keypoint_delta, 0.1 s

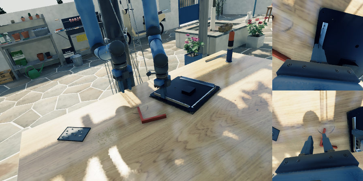R -126 428 800, 0 100 1, 85 -1 52, 33. L 78 542 856, -1 100 0, 74 0 67, 1. Base. Camera 1342, -8 49 87, 99 16 0

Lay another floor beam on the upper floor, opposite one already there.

R500500500 L500505500497500497503500503 B500500500
